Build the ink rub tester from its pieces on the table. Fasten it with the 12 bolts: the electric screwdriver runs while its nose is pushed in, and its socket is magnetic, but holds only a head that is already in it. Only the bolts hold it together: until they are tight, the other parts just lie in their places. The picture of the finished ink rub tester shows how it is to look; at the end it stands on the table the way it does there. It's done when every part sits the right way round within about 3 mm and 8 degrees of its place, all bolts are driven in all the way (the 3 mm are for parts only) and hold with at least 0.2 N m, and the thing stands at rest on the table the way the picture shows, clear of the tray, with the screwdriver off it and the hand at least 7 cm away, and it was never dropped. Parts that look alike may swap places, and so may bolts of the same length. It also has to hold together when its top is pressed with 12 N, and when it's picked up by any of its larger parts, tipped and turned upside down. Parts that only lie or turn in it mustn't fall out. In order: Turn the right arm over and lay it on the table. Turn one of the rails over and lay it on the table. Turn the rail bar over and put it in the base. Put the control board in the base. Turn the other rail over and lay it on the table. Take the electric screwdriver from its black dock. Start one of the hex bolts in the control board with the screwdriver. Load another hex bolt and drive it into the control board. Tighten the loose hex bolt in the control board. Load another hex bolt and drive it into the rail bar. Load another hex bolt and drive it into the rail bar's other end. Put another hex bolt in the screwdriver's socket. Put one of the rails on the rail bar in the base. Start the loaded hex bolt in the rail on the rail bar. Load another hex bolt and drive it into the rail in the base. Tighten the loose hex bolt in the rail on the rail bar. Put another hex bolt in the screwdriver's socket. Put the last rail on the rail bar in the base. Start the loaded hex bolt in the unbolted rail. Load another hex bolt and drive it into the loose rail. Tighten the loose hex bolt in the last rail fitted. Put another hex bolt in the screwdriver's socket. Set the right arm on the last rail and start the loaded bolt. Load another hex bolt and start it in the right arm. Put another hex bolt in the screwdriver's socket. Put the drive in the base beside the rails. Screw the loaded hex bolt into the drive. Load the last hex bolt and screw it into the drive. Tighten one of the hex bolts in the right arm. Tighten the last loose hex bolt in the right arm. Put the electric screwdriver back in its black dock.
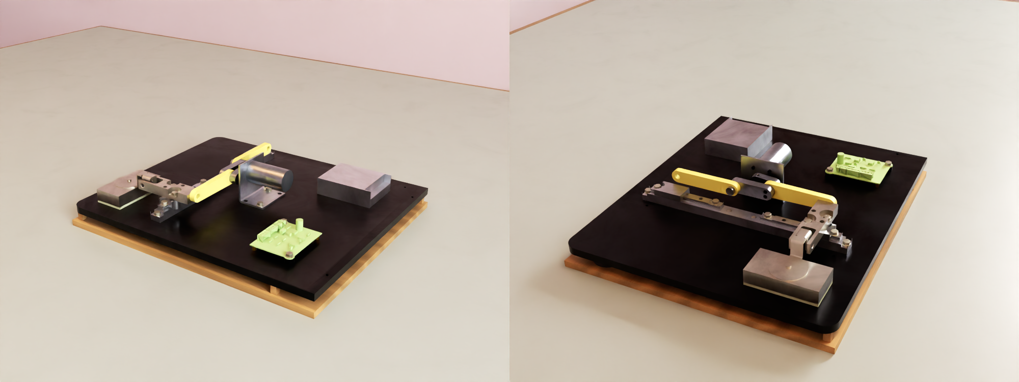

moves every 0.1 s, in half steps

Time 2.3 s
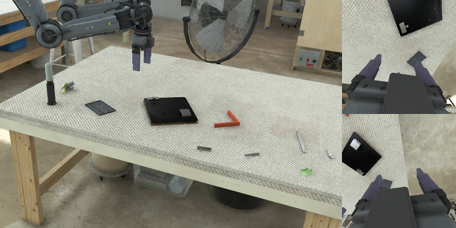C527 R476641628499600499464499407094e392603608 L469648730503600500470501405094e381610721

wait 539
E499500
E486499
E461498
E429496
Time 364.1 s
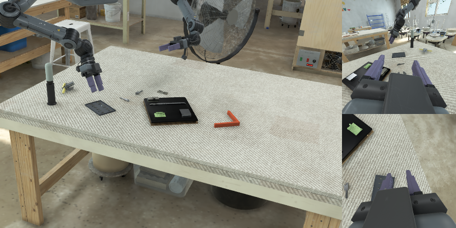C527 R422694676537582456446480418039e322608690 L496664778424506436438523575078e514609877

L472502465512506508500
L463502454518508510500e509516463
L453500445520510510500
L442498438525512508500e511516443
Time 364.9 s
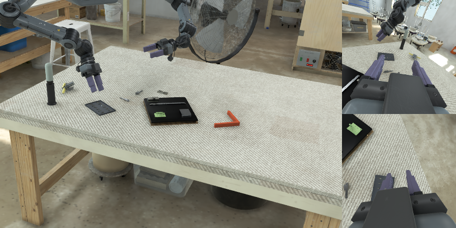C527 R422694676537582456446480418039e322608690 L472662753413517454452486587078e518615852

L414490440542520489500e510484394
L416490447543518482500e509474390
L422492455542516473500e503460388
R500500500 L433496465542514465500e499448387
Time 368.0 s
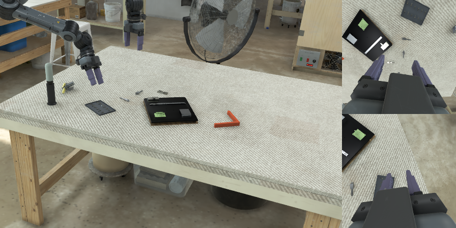C527 R422683676537582456446480418039e322599690 L457647728499600496419501559078e501554781

R500436500e499436501 L500438500e500436500
R500432500e499430504 L500434500e500432497
R500434500e499426507 L500432500e501432496
R500436500e499426510 L500434500e503434497
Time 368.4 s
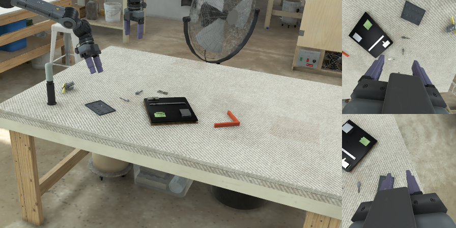C527 R422668676538582456447481418039e322585688 L457632727499600496419501559078e501539782

R501438499e498428514 L500438500e504438496
R501446499e498434517 L500446500e504444493
R501456501e498442520 L500454500e505452491
R501466501e497452521 L500466500e505464491
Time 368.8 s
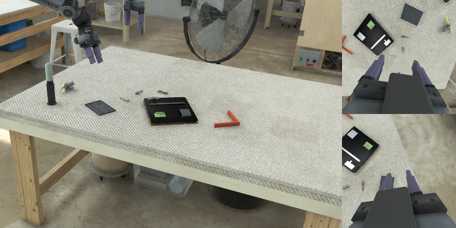C527 R422657676538582456447481418039e322573687 L457621727499600496419501559078e500527782

R501478501e497464521 L500478500e505476491
Re497478519
Re498488514 Le504498496
hold
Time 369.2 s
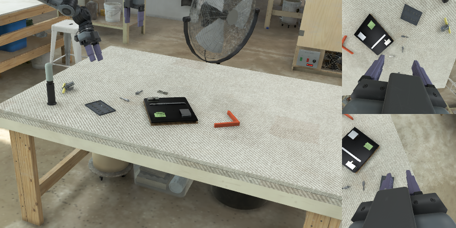C527 R422655676537582456446480418039e322569690 L457619727499600496419501559078e501524781

hold
hold
L500496500
hold
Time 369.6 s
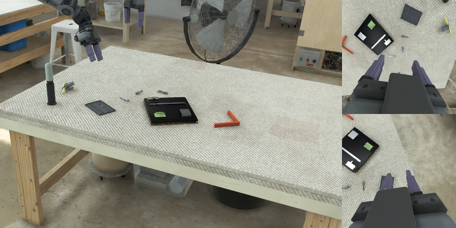C527 R422655676537582456446480418039e322569690 L457619727499600496419501559078e501524781

R500498500
hold
hold
B497494494
B491484483
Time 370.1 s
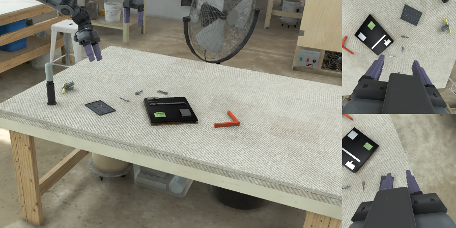C527 R419655676537582456445481419039e320569690 L455619726499600496420502560078e500524780

B483473471
B477464461
B472457453
B469452447
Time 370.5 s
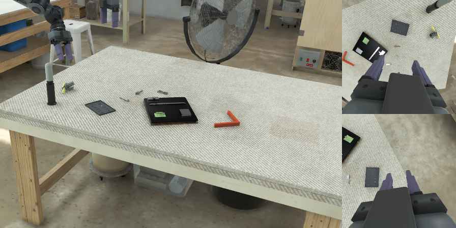C527 R382655670530582452435480426039e290569696 L423619716498600496428501569078e479524766

B467449444
B466448443
B468450445
B471454449
